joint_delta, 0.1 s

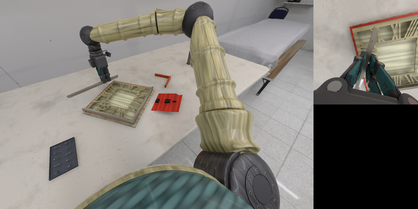R joints 121 35 60 92 -65 -80 -50, 798 -165 868, -1 0 -100, -99 -14 1, 12. Torso joints 410. Base. Head -37 45. Camera 116 -50 1261, 57 -42 -71, -60 -80 0

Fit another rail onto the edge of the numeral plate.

R489490508478494496398488 B500500500
